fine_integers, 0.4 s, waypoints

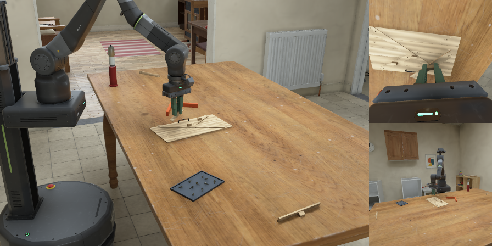R 597 -216 846, 0 -1 -100, -78 -62 0, 17. Base. Camera 554 -1679 1420, 5 92 -39, 100 -5 0
59710,-21592,84608,28225,-13586,148,1698,0,0,0

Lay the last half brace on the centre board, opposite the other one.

62152,-26011,82690,26781,-16201,150,998,-4,5,0
